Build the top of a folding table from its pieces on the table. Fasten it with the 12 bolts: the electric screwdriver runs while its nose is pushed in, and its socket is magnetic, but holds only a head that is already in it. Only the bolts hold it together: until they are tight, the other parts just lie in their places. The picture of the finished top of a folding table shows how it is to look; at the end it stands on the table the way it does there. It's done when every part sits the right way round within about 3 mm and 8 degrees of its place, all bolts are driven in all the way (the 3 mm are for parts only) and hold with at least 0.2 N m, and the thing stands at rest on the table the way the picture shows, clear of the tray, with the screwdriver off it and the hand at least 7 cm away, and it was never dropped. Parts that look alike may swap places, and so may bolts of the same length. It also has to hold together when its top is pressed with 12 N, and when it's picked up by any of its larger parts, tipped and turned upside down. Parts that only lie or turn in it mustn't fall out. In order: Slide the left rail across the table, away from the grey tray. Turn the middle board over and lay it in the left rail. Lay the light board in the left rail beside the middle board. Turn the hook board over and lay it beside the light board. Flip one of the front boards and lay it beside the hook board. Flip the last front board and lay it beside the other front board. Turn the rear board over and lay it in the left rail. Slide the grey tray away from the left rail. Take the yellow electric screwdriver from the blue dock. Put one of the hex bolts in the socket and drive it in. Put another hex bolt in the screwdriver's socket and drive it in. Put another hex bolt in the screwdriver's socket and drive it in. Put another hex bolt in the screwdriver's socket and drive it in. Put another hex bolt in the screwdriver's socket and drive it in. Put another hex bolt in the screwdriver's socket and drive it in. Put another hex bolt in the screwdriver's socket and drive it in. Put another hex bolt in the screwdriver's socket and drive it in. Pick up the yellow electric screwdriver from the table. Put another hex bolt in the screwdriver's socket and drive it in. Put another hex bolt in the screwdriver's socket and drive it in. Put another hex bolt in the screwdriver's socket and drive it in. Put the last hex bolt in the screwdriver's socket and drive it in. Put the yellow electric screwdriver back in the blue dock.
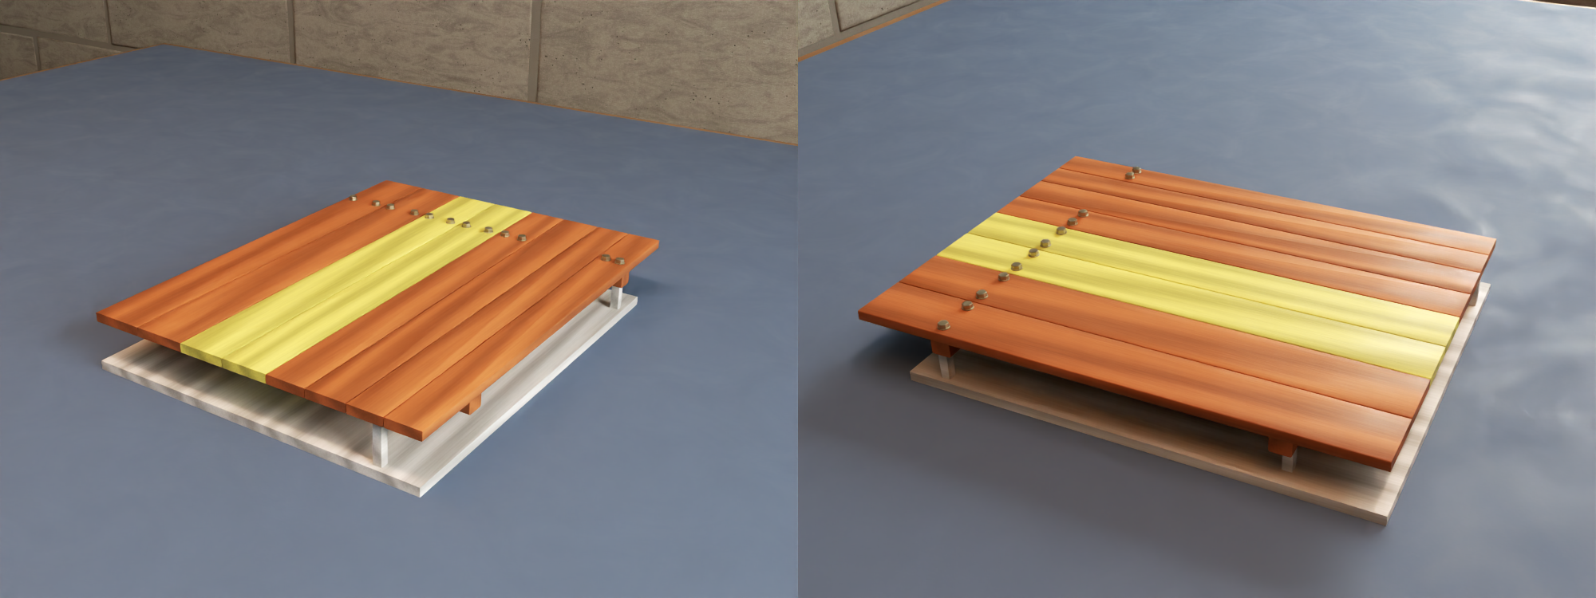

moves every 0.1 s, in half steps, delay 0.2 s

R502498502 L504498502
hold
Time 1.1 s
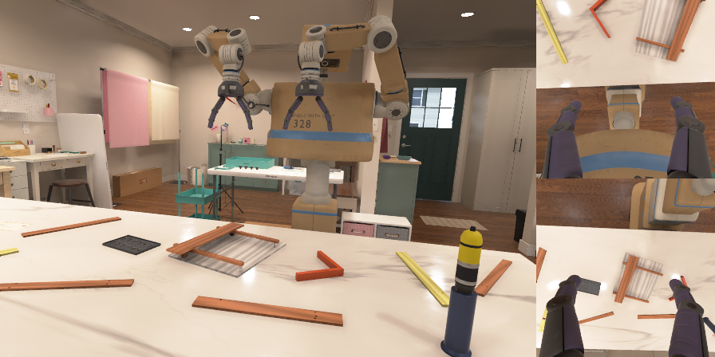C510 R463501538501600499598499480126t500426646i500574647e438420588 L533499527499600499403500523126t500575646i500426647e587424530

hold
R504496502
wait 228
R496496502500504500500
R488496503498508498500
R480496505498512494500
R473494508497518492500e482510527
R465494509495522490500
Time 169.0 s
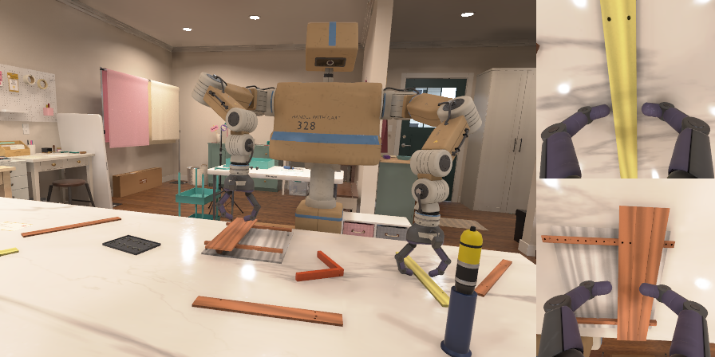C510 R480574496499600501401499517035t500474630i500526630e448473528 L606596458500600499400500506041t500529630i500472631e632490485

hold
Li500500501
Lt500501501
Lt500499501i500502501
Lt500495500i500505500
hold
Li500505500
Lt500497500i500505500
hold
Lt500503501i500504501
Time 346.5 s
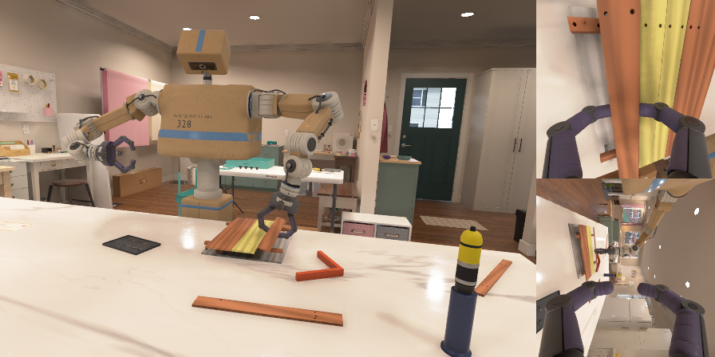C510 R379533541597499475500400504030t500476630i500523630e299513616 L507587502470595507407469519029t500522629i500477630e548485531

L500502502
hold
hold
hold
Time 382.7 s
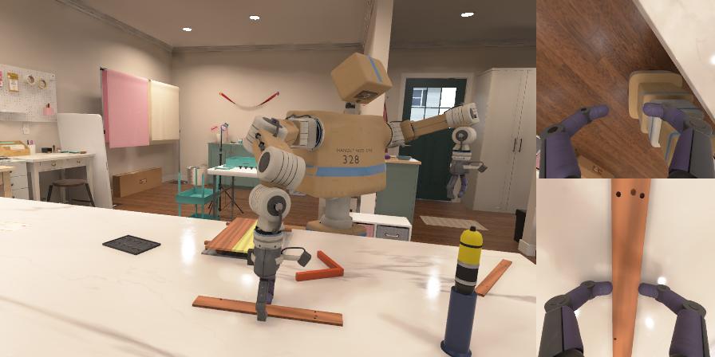C510 R498597409499600499486499401033t500474629i500524630e496508459 L676561552500600499421500438044t500531630i500470631e701483594

Rt500511495i500484492
Rt500513495i500482492
Rt500514495i500481491
Rt500514494i500479490
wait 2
R500496504
R500490504
R500478504
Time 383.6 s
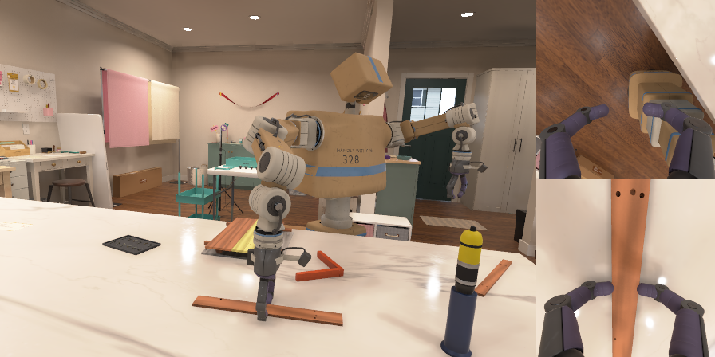C510 R498597410499600499486499401029t500476629i500522630e496509459 L676561552500600499421500438044t500531630i500470631e701483594

R500462504t500514493
R502448504
R500444504
R500454504
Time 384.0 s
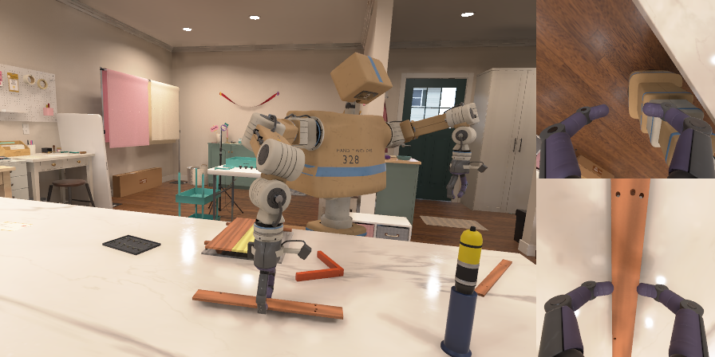C510 R498592409499600499487499401029t500476630i500522630e495506459 L676561552500600499421500438044t500531630i500470631e701483594

R502468504
R502482504
hold
hold
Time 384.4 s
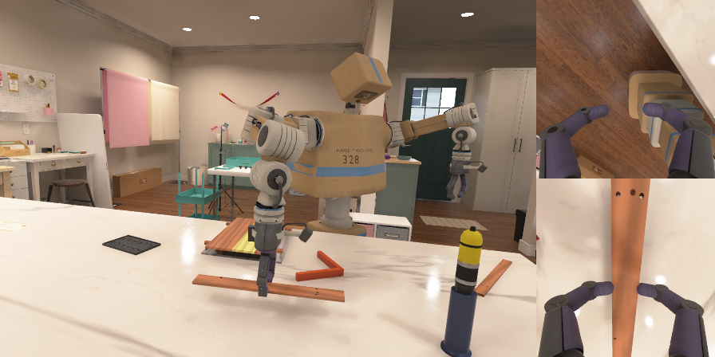C510 R498584409500600499487499401029t500476630i500522630e494502459 L676561552500600499421500438044t500531630i500470631e701483594

hold
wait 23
R507494508500496500500
R517492515500490500500e496490502
R532488526500480500500
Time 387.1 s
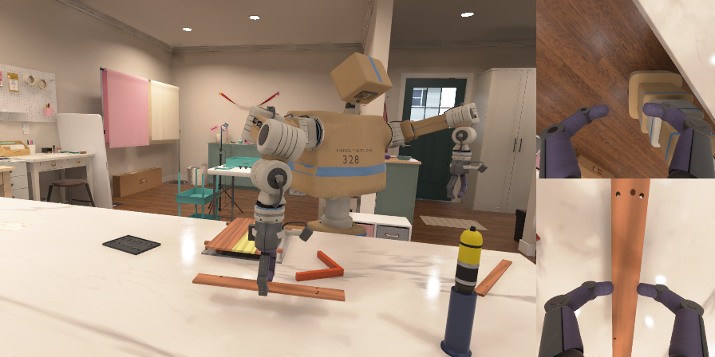C510 R499584409499600499487499401029t500476630i500522630e494502459 L676561552500600499421500438044t500531630i500470631e701483594

R549484538500468500500
R568482549500456500500e485480509
R583476558500448500500
R589476562502442500500e508474501
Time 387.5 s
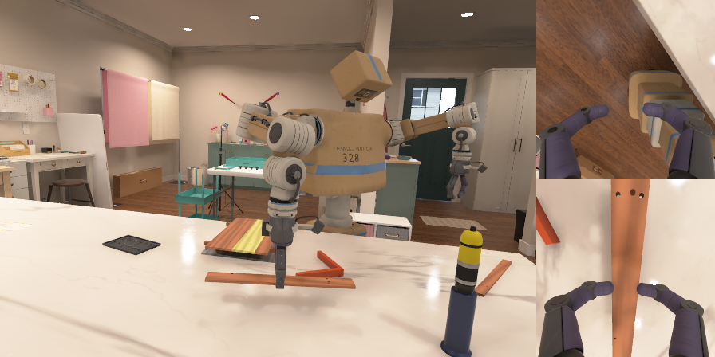C510 R507582415499600499506499400029t500476630i500522630e490500461 L676561552500600499421500438044t500531630i500470631e701482594

R591476563502440500500
R591474565502440500500e528474494
R593470565502440498500
R591474567502440498500e547466488
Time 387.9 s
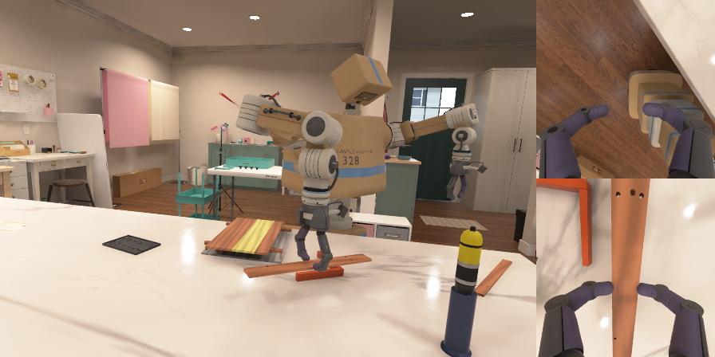C510 R525577426499600498546499411029t500476630i500522630e490495462 L677561552500600499421500438044t500531630i500470631e701483594

R591476565502440500500
R591476565502440500500e566464491
R593476565502440500500
R593472563502442498500
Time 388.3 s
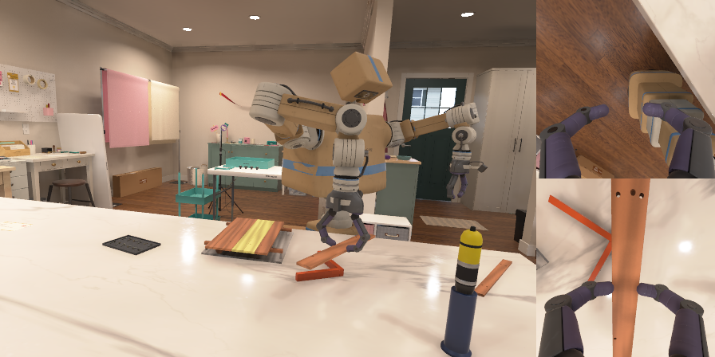C510 R542573437500600498576499435029t500476630i500522630e499488460 L676561552500600499421500438044t500531630i500470631e701482594

R591472561502442498500
R591472563502440500500
R589474566502440500500e589472511
R591474565502440498500
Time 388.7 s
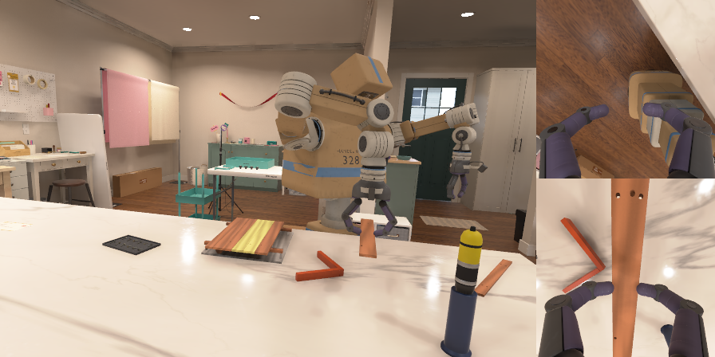C510 R564568451500600499598499479029t500477630i500522630e514482459 L677561552500600499421500438044t500531630i500470631e701483594

R591476563502440498500
R589478562502442500500
R587478562500442500500
R576480554500448498500e579482538
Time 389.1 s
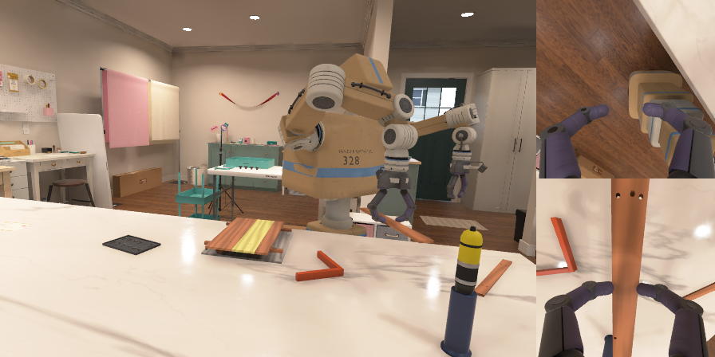C510 R583563462501600500598499519029t500477630i500522630e532476463 L677561552500600499421500438044t500531630i500470631e701483594

R564482545502458498500
R542488531502472498500
R523492516500484498500
R511494509500492498500
